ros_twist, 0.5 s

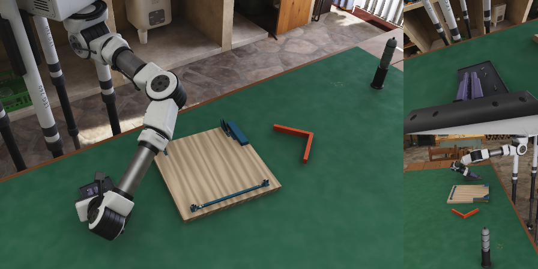R 452 -322 19, -71 53 -47, 60 80 0, 5. Base. Camera 1059 -824 896, -34 66 -67, 89 46 0

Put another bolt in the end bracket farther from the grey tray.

twist: {linear: {x: 0.000, y: 0.000, z: 0.011}, angular: {x: 0.00, y: 0.00, z: 0.00}}
gripper: {position: 0.007}
cmd_vel: {linear: {x: 0.000, y: 0.000}, angular: {z: 0.000}}
